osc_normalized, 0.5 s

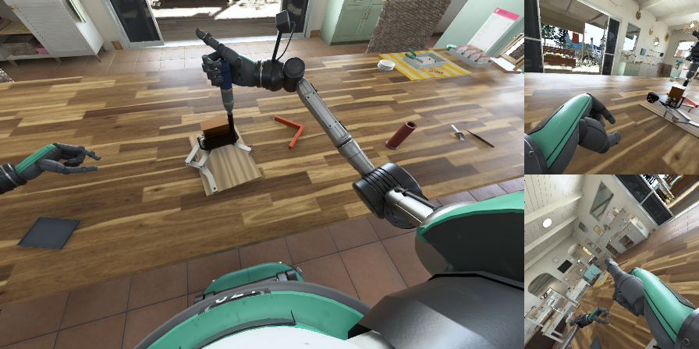R 571 19 295, -27 96 -5, 96 28 1, 0, tips 65 96 80, 22 39 68, 5 39 73, -11 35 71, -29 48 77. L 556 380 73, 1 -80 -59, -94 19 -27, 7, tips 14 -31 124, 15 -63 125, 7 -44 74, -10 -40 66, -21 -39 59. Base. Head -14 49. Camera 134 -19 506, 52 -16 -84, -24 -97 3

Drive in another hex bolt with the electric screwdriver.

[-0.001, 0.002, -0.019, 0.000, 0.000, 0.000, 1.00, 0.000, 0.000, 0.000, 0.000, 0.000, 0.000, 0.000, 0.000, 0.000, -0.005, -0.007, -0.007, 0.001, -0.009, -0.008, 0.000, 0.000, 0.000, 0.000, 0.000, 0.000, 0.85, 0.000, 0.000, 0.000, 0.000, 0.000, 0.000, 0.000, 0.000, 0.000, 0.000, 0.000, 0.000, 0.000, 0.000, 0.000, 0.000, 0.000, 0.000, 0.000, 0.000]
